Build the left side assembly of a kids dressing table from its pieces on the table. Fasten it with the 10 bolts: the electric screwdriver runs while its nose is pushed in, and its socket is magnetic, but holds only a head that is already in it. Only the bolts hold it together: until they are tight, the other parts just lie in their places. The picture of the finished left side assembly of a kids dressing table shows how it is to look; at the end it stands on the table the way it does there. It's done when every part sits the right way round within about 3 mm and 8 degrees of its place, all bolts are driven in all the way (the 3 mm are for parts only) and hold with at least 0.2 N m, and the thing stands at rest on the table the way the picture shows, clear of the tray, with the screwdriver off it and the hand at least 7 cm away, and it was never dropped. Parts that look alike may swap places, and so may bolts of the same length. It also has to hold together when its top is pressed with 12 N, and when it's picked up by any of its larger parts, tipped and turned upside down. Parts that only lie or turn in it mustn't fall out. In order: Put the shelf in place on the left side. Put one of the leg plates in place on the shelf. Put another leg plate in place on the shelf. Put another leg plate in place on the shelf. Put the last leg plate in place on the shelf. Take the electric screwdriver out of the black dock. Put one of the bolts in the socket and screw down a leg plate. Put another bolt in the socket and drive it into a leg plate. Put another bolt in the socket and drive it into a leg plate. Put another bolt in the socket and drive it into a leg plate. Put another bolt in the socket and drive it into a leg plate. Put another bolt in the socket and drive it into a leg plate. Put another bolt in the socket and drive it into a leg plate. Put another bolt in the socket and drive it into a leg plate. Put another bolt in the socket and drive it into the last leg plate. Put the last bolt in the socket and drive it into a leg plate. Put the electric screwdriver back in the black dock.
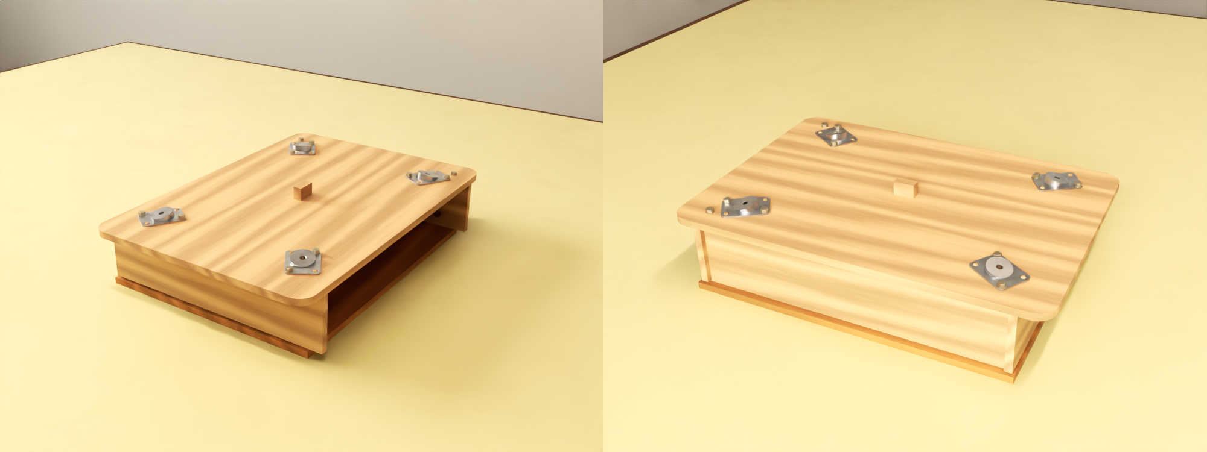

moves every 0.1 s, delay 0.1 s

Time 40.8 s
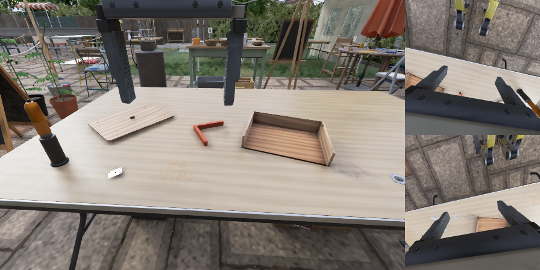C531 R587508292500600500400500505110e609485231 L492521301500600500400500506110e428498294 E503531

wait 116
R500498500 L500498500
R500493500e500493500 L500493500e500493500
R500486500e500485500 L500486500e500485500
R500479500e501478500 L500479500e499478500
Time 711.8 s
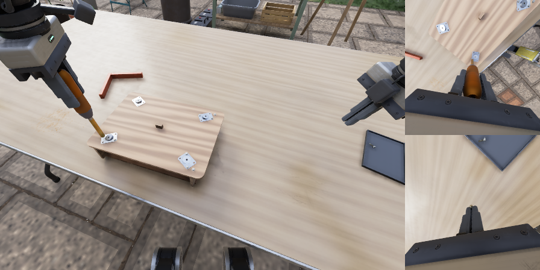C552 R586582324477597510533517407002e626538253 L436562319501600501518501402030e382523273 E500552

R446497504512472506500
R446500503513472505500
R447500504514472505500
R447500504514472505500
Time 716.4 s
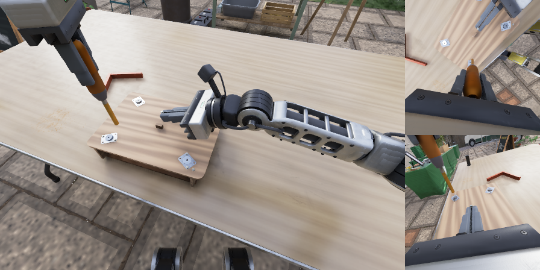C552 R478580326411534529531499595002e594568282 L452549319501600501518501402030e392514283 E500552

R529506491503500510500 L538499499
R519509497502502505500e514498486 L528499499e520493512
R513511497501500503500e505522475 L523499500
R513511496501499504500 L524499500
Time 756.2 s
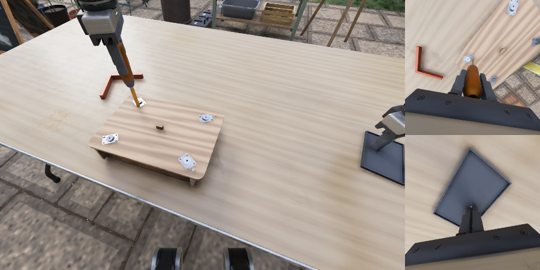C552 R623609322500600501403500474003e626539252 L452563349501600501517501401030e405519295 E500552

hold
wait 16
R499498500
R499488501500499500500
R494478502501496501500
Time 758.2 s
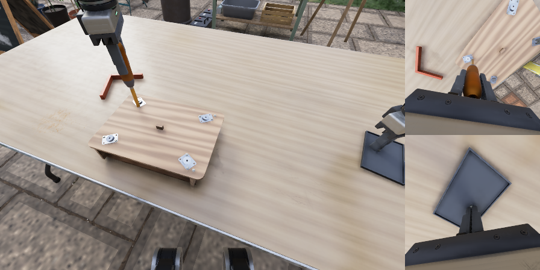C552 R623609322500600500403500474002e626539252 L452563349501600501517501401030e404519295 E500552

R480475502503486502500
R467476503504477504500
R461478504505472505500
R459479504505470506500 L500510501
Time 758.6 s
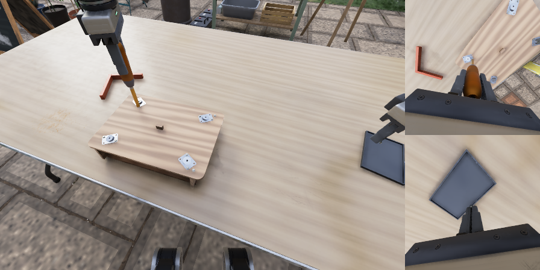C552 R615598322497600504410499456002e627536250 L452563349501600501517501401030e405519295 E500552

R457480503505469506500
R457481503505469505500
R458481503506470505500
R458482503507470506500
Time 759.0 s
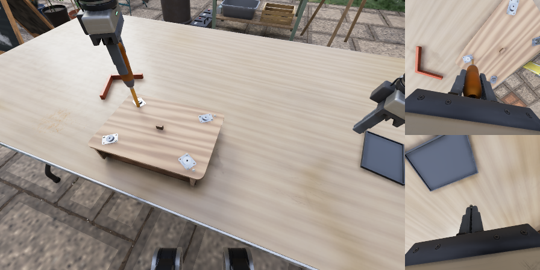C552 R597589324486599508441498420002e627536251 L452563349501600501517500401030e405519295 E500552

R458486503508470505500
R458490503509471504500
R458494503510471503500
R458497504512471503500
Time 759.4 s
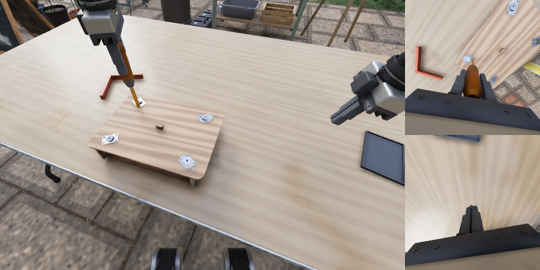C552 R579583324475596511482507402002e625538255 L452563349501600501517500401030e405519295 E500552

R458499504512471503500e495504512
R458500504512472504500
R459499504513472504500
R459500503514472503500
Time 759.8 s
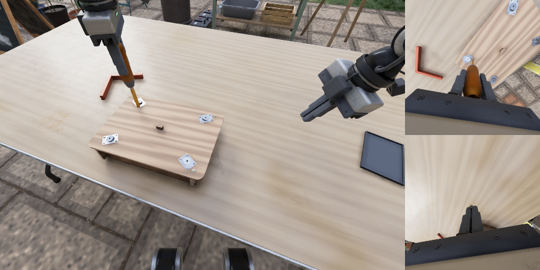C552 R558582326463592515530527409002e622541263 L452564349501600501517500401030e405519295 E500552

R457499503514472502500
R456499503515473502500
R457500503517474502500
R458500503518474502500 L500509500
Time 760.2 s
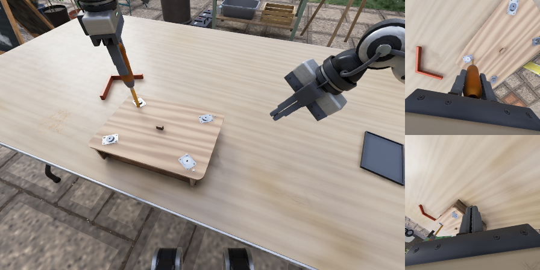C552 R542581327454587517559544433002e618545269 L452564349501600501517500401030e405519295 E500552

R459500504518475501500
R459500503519475501500
R459499502519475501500
R459499502519476501500e483507518
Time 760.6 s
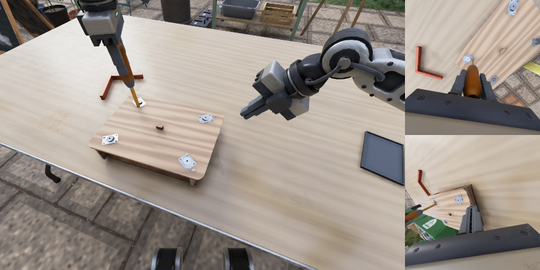C552 R523581328445581521577559475002e611550276 L452564349501600501517501401030e405519295 E500552

R458500503520476501500
R458501503521476501500
R458502504522478500500
R458503504523479500500
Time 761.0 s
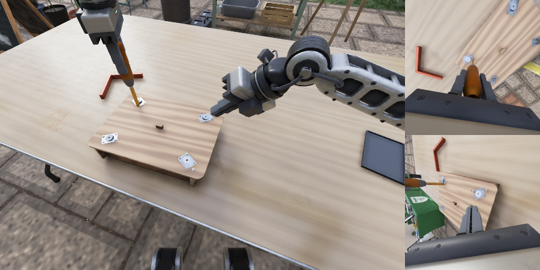C552 R505580329436573522577560523002e602553284 L452563349501600501517501401030e405519295 E500552

R458505503523479499500
R459506503524480499500
R459506504525481500500
R460506503525481500500e475505510
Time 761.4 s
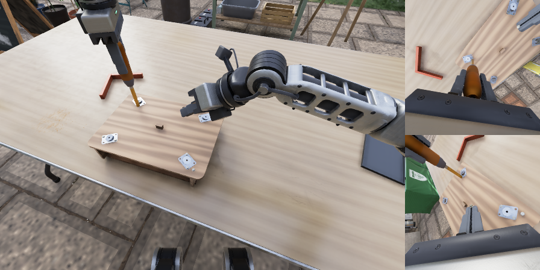C552 R486582330429566526563542565002e591558291 L452563349501600501517501401030e405519295 E500552

R459506502525481499500
R461507502523482499500
R468508502519485500500
R476508503514490500500 L500510501
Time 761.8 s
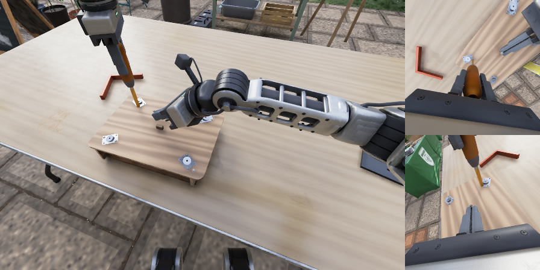C552 R468585331422556527540512591002e579560295 L452563349501600501517501401030e405519295 E500552

R485511503507495500500
R491514502502498500500 L500509500
R495514502
R496511502
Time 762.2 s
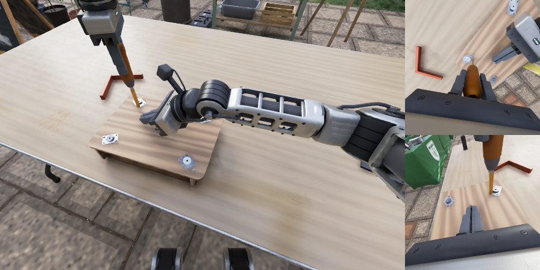C552 R460589331419553526530500595002e573562296 L452563349501600501517501401030e405519295 E500552

R498506501
hold
hold
hold
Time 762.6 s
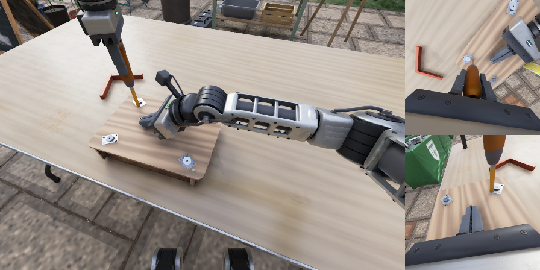C552 R459592332419552526530500595002e572564296 L452563349501600501517501401030e405519295 E500552

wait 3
L500508501
L500505500
L500502500
L500499500
L500497500
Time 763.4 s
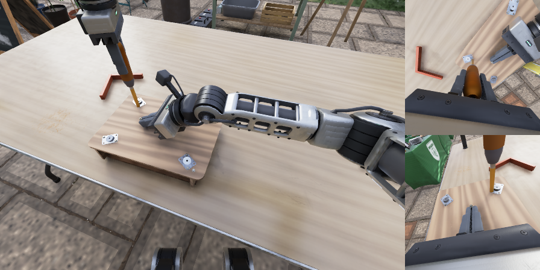C552 R459592332419552526530500595002e572564296 L452563348501600501517501401030e405519295 E500552

L500496500
R502497501 L500489500
R505488500501500501500 L500479500
R513479496502500505500e519493498 L504476497
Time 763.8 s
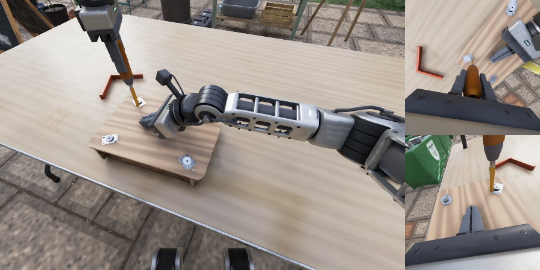C552 R460592331419553526531500595002e573563295 L452560348501600501517500401030e405518294 E500552

R526477491503500509500 L511478494
R537481488503500511500 L520483487
R542488487504499513500 L531491480
R543495486505499514500 L536497476
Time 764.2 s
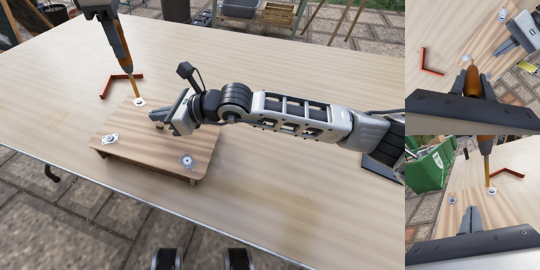C552 R470582328414542528531500595002e586562291 L457551345501600501517501401030e407513295 E500552

R544500484505499515500 L538499475
R540506485504500513500 L538499475
R534514490503501511500e523464496 L539499475
R525517493502500508500 L539499476
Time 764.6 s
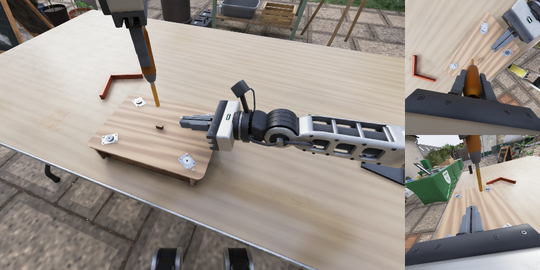C552 R489582322407522530530499595002e606557279 L473550335501600501517501401030e413512298 E500552

R518514495502499505500 L539499476
R510508497501499503500 L537499476
R503503499 L534499479
L526500484
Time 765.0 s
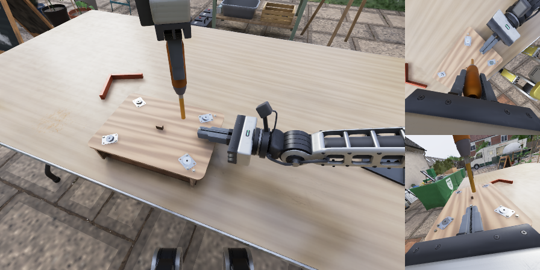C552 R498588320405512530530499595002e609548279 L490550324501600501517501401030e423510301 E500552

L515502490
R500501500 L507502495
hold
R500500500
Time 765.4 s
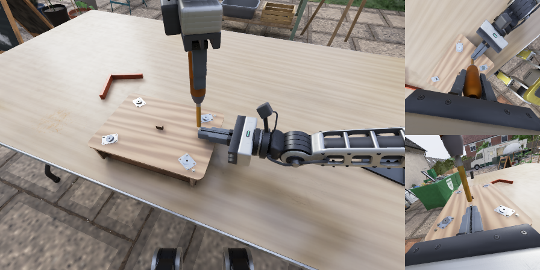C552 R498588319405512530530499595002e609549279 L498551319501600501517501401030e428510302 E500552

L500500500
hold
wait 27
L500501500
L500504500
